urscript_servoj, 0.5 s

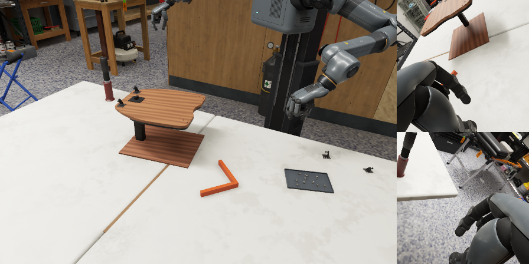R joints 30 124 -64 124 58 -22 65, 470 -505 1054, 0 -1 -100, 96 -27 0, 12, tips 17 26 123, 25 67 125, 6 44 75, -13 40 67. L joints -52 49 28 130 74 -50 -27, 309 452 925, 1 -1 -100, -93 36 -1, 13, tips 17 -26 123, 25 -67 125, 6 -44 75, -13 -40 66. Torso joints 744. Base. Camera 1032 1060 1406, -40 -74 -54, -89 46 2
servoj([0.5294, 2.1581, -1.1201, 2.1691, 1.0187, -0.3833, 1.1342]) # right
rq_move(222) # right
set_thumb([0.017, 0.026, 0.123]) # right
set_index([0.025, 0.067, 0.125]) # right
set_middle([0.006, 0.044, 0.075]) # right
set_ring([-0.013, 0.040, 0.067]) # right
servoj([-0.9162, 0.8473, 0.4812, 2.2750, 1.2940, -0.8766, -0.4722]) # left
rq_move(220) # left
set_thumb([0.017, -0.026, 0.123]) # left
set_index([0.025, -0.067, 0.125]) # left
set_middle([0.006, -0.044, 0.075]) # left
set_ring([-0.013, -0.040, 0.066]) # left
set_torso([0.744])
set_base([0.000, 0.000, 0.0000])

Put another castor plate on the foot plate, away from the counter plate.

servoj([0.5296, 2.1573, -1.1190, 2.1690, 1.0190, -0.3852, 1.1338]) # right
rq_move(221) # right
set_index([0.026, 0.066, 0.125]) # right
set_middle([0.006, 0.044, 0.074]) # right
servoj([-0.9328, 0.7106, 0.5314, 2.0290, 1.5052, -0.9378, -0.9392]) # left
set_middle([0.006, -0.044, 0.074]) # left
set_base([0.000, 0.000, -0.0002])
